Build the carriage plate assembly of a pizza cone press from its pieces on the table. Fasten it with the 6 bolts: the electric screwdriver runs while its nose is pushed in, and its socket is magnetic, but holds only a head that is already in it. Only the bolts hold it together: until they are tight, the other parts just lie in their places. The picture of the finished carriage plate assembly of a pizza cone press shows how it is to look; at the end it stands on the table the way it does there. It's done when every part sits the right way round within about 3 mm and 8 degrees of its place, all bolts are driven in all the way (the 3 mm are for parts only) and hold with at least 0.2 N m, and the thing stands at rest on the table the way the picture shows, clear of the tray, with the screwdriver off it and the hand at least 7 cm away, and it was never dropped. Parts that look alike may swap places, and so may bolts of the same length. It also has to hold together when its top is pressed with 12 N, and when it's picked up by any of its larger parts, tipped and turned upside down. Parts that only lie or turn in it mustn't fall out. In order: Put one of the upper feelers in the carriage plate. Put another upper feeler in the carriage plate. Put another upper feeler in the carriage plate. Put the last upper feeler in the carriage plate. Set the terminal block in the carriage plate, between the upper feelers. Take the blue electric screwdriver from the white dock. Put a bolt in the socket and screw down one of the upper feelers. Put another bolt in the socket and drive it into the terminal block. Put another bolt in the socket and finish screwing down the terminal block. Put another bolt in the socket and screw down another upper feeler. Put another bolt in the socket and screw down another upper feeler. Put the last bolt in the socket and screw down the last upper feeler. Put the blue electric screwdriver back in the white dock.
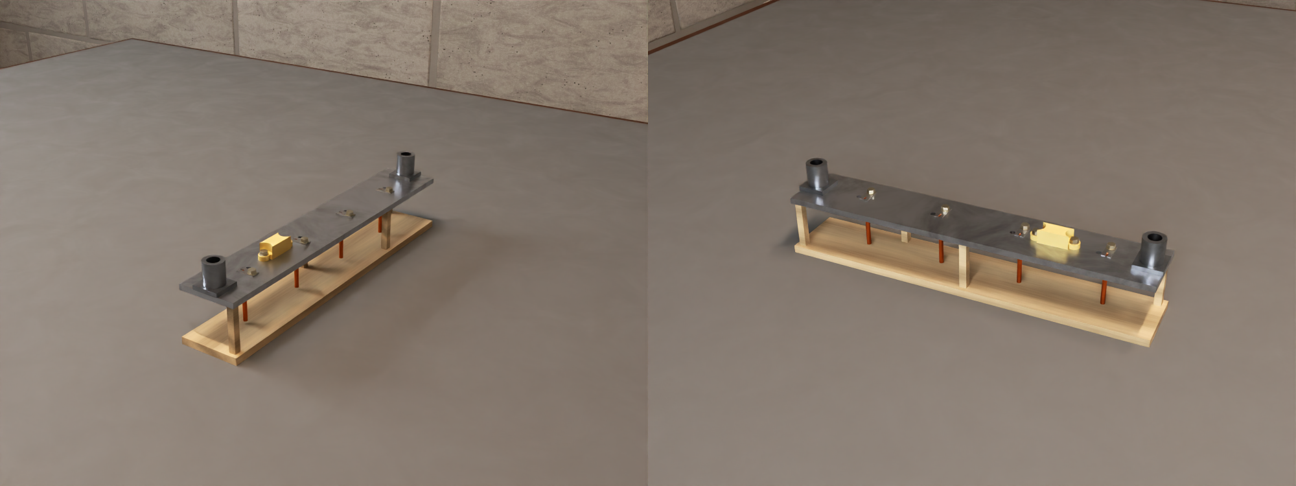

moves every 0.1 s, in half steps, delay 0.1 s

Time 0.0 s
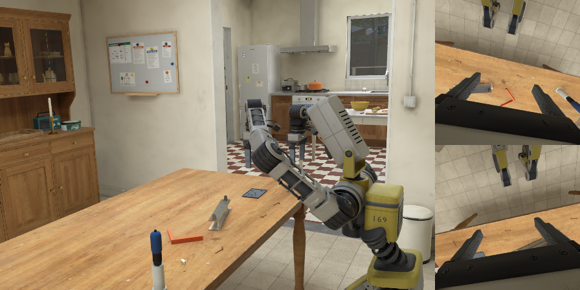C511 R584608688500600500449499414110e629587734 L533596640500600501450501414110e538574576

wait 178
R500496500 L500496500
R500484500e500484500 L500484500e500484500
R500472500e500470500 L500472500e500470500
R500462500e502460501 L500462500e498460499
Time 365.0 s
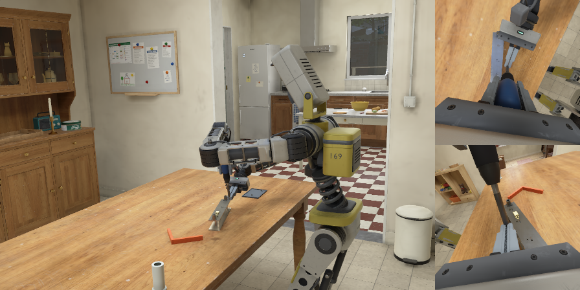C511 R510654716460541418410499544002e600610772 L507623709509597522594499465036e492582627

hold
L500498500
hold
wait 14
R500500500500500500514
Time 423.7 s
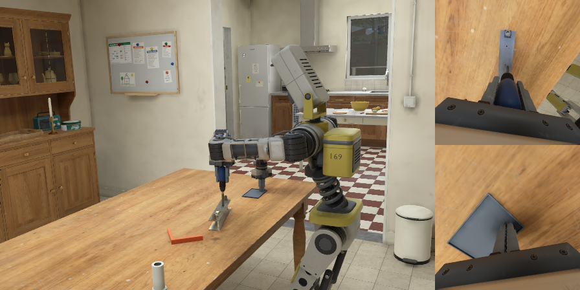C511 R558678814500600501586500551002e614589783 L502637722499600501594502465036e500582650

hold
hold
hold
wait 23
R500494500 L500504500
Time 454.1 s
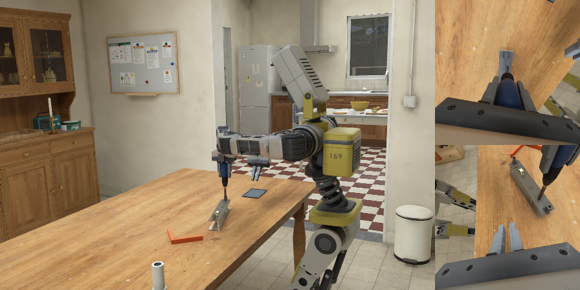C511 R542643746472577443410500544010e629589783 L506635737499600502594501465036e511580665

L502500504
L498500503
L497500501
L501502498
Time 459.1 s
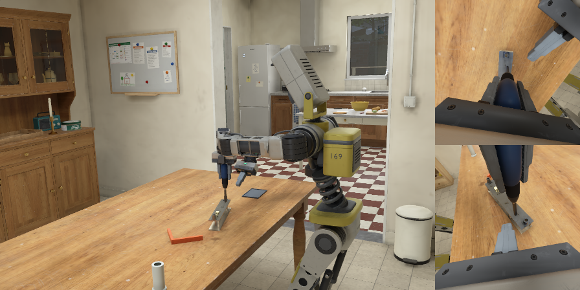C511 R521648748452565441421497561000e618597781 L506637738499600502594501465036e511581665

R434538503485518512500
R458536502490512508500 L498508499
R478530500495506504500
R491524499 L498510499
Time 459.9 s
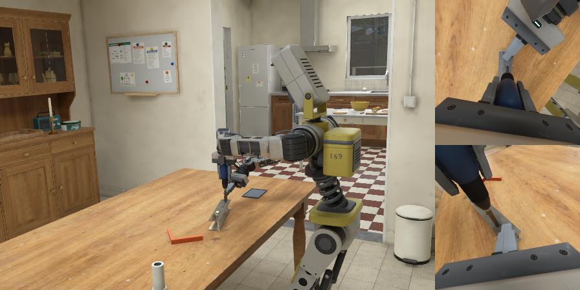C511 R506660748439553441430499572000e607609775 L506638738499600502594501465036e511582665

hold
hold
hold
hold
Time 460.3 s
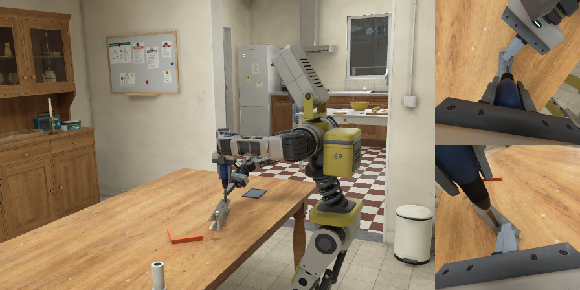C511 R506660748439553441430499572000e607609775 L506638738499600502594501465036e512582665

L498510499
hold
hold
hold
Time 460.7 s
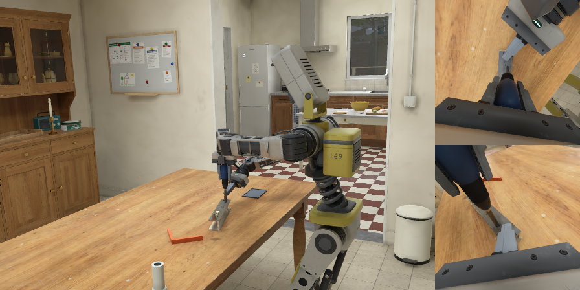C511 R506660748439553441430499572000e607609775 L506638737499600502594501465036e511582665

hold
hold
L500510500
hold
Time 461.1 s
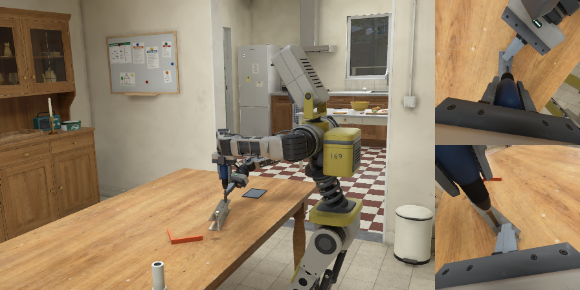C511 R506660748439553441430499572000e607609775 L506638737499600502594501465036e511582665

hold
hold
hold
L498510499
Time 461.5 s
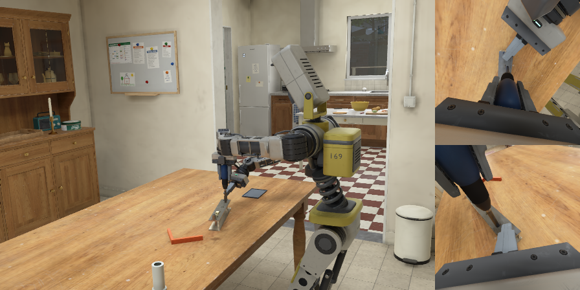C511 R506660748439553441430499572000e607609775 L506638738499600502594501465036e512582665

hold
hold
hold
hold
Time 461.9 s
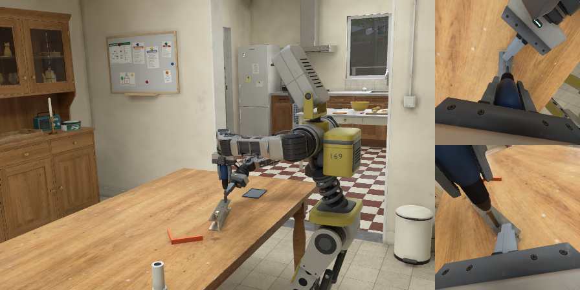C511 R506660748439553441430499572000e607609775 L506639738499600502594501465036e511582665

hold
hold
hold
hold
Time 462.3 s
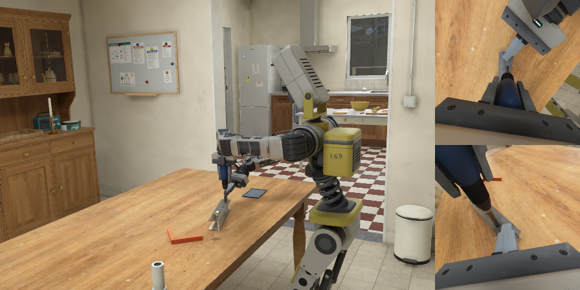C511 R506660748439553441430499572000e607609775 L506639738499600502594501465036e511582665

hold
hold
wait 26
L500506500
L500502500
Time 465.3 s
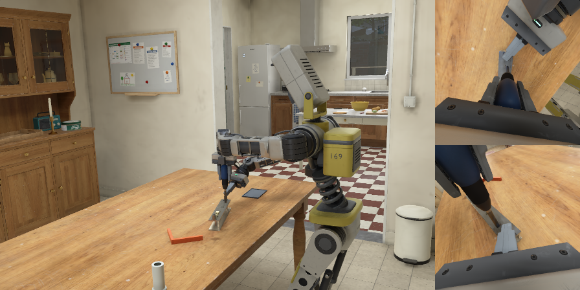C511 R506660748439553441430499572000e607609775 L506639738499600502594501465036e511582665

L500494500
L500484500
R500502500 L497472493
R502500501 L494456487
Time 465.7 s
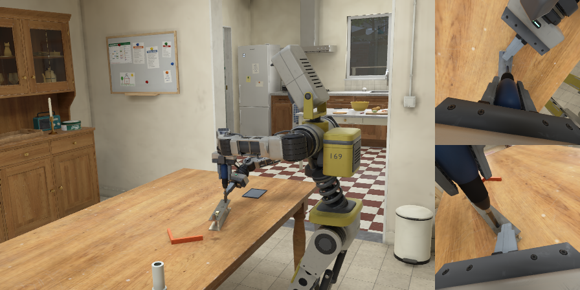C511 R505660748439553441430499572000e607609775 L506637738499600502594501465036e511581665

R500490500 L487458468
R502478501500500500520 L482464448
R513466506504500498500 L474474426
R528458511506500494500 L469482411
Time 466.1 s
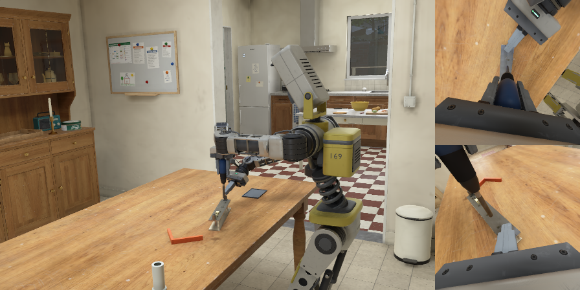C511 R506658748439553441430499572008e608608776 L503629731499600502594501465036e505578658

R550456518509500489500 L468486403
R574458522513500487500 L467486400
R590460527515500484500 L465490399
R596460531516500482500 L465492399
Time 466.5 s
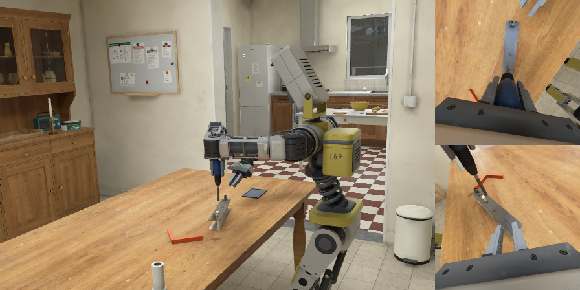C511 R514650751442560444430499572020e618598781 L497626713499600502594501465036e495577638

R600462534516500482500 L464494398
R600462534516500482500 L465494399
R590464530516498482500 L467496400
R578468527514498485500 L466496402
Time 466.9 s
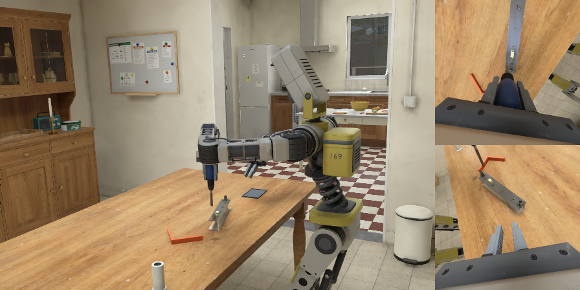C511 R535641758450573453431499572020e635586783 L489625691499600502594501465036e491577617

R555476519509498489500 L464496401
R534484510505500492500 L464492401
R517494504 L465492399
L466494397
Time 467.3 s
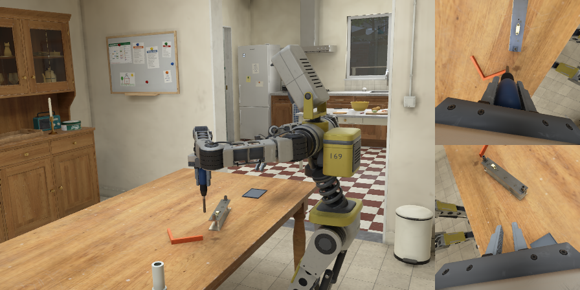C511 R550634763458582460431499572020e644581781 L481624667499600502594501465036e493577596

R500500500 L466494397
L464492398
L465492399
L465490399
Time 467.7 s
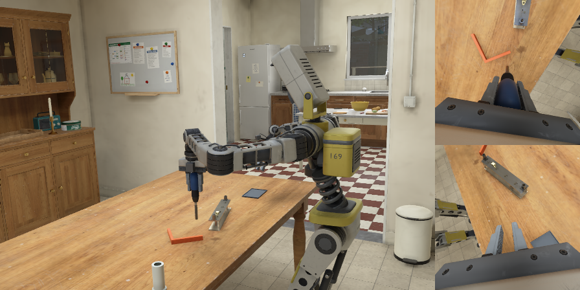C511 R551634763459582460431500572020e645581781 L473623645500600502594501465036e500577578

L465488399
L466488397
L465490399
L463492400
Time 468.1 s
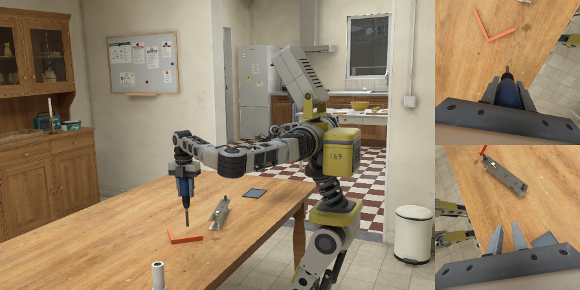C511 R551634763459582460431500572020e645581781 L467621625500600502594501465036e509576566

L464492401
L470494399
L471492398
L468490398
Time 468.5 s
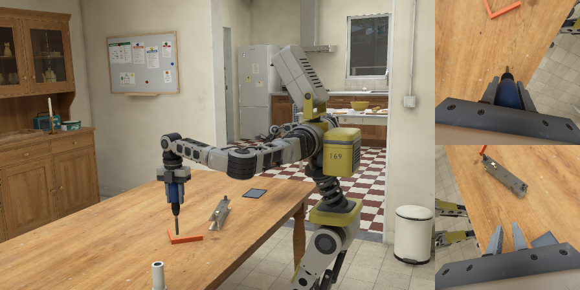C511 R551634763459582460431500572020e645581781 L459620603500600502594501465036e516575559

L467488400
L466488402
L466492409
L468500420
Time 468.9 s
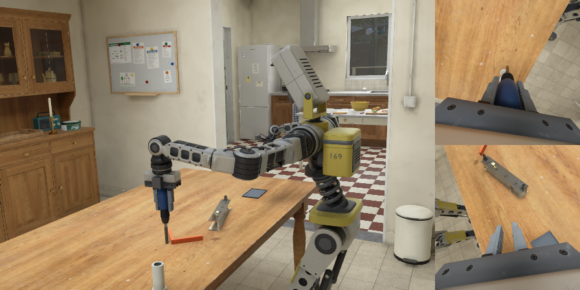C511 R551634763459582460431500572020e645581781 L451618579500600502594501465036e518575557

L477508440
L487514461
L493514481
L496512495
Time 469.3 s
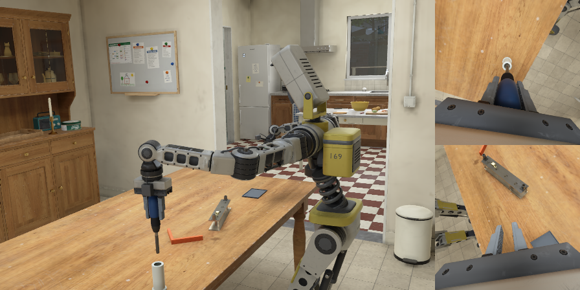C511 R551634763459582460431500572020e645581781 L446619565500600502594501465036e517575558

L500506500
hold
hold
L499498502
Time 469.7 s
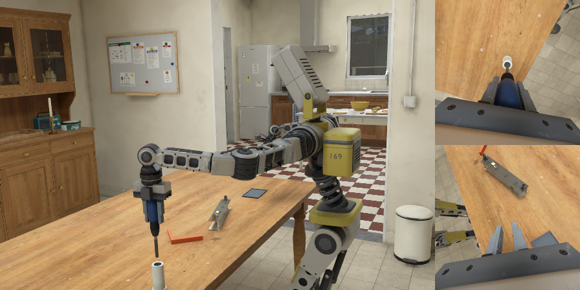C511 R551634763459582460431500572020e645581781 L446621564500600501594501465036e517576558

hold
hold
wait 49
L502500501
L502506501
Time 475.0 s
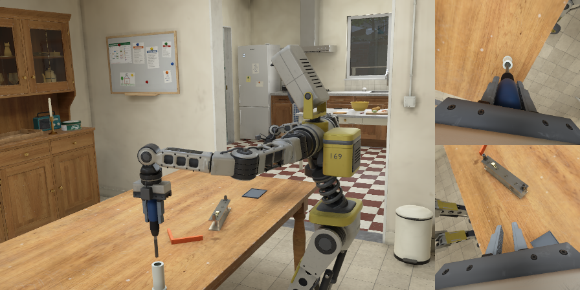C511 R551634763459582460431500572020e645581781 L445621564500600501594501465036e517576558

L500518500
L500536500
L500550500
L502558501
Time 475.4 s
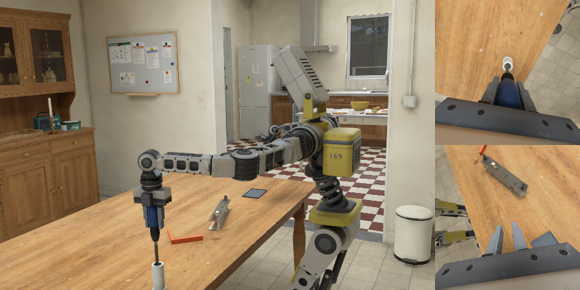C511 R551634763459582460431500572020e645581781 L445626564500600501594501465036e517576558

L502562501
L499560502
L500554500
L500540500
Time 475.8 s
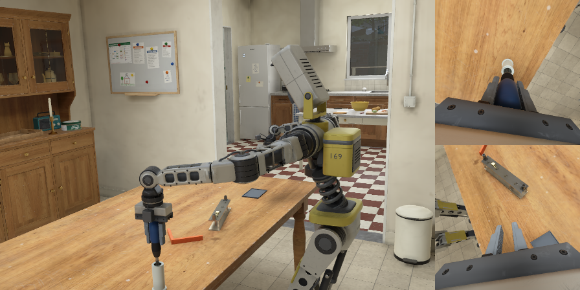C511 R551634763459582460431500572020e645581781 L445641564500600501594501465036e517578558

L500526500
L498518499
L498516499e495496504
L501510498
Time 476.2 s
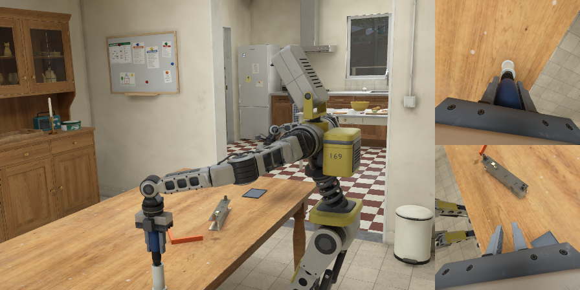C511 R551634763459582460431500572020e645581781 L445647564500600501594500465036e516580559

L500506500
hold
hold
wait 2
L497502501500500500522
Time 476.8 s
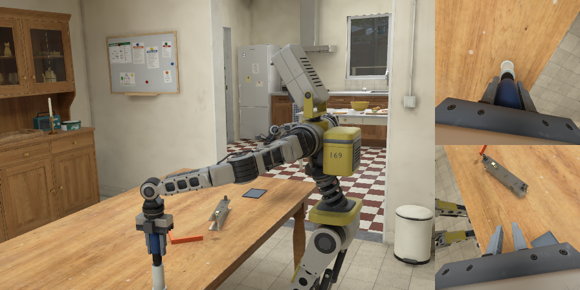C511 R551634763459582460431500572020e645580781 L446649564500600501594500465036e516579559

hold
hold
hold
hold
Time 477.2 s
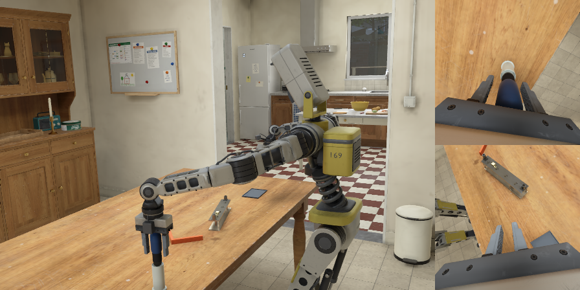C511 R551634763459582460431500572020e645580781 L445649564500600501594500465058e515579560

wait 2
L501494498
L503488499
L502472501
L500454500
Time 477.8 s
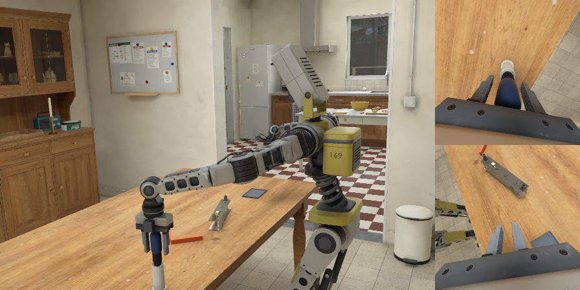C511 R551634763459582460431500572020e645580781 L446648564500600501594500465058e516579559

L498436499
L499424502
L501424503
L502430501
